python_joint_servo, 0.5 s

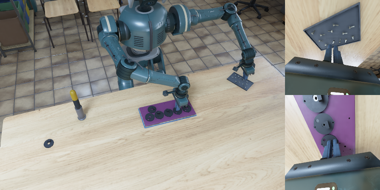R joints 91 -3 -111 76 -84 70 -10, 438 76 35, 0 -1 -100, -100 4 0, 7. L joints 42 94 -66 95 72 -65 90, 340 611 36, 5 29 -96, -99 16 0, 7. Torso joints 334. Base. Camera 1074 -352 1031, -61 20 -77, 31 95 1
right.servo_j([1.582, -0.052, -1.940, 1.327, -1.465, 1.225, -0.176])
right.gripper.move(0.007)
left.servo_j([0.738, 1.634, -1.154, 1.657, 1.255, -1.136, 1.575])
left.gripper.move(0.007)
torso.move(0.334)
base.move(0.000, 0.000, 0.000)

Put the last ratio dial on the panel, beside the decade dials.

right.servo_j([1.583, -0.052, -1.940, 1.331, -1.466, 1.224, -0.172])
right.gripper.move(0.024)
left.gripper.move(0.009)
